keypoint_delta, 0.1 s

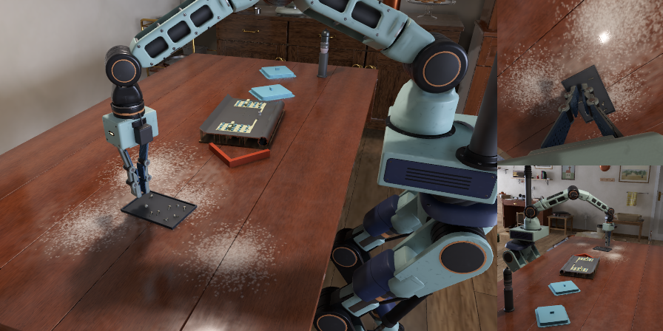R -251 498 788, -2 100 2, 64 0 77, 10. Base. Camera 554, 0 49 87, 100 0 0

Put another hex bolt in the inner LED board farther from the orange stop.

R501503497499499502503499499 B500500500
